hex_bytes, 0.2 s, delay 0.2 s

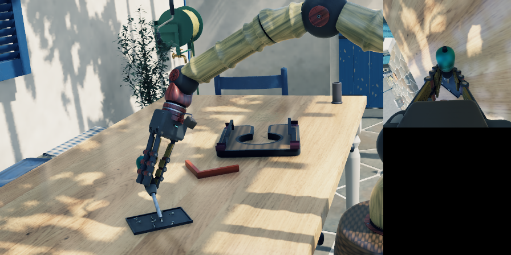R -146 510 1392, -38 85 -38, 62 53 57, 30. Base. Camera 591, -2 26 96, 100 8 0

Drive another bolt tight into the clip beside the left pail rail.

7E87EF810800800800FFF800800800
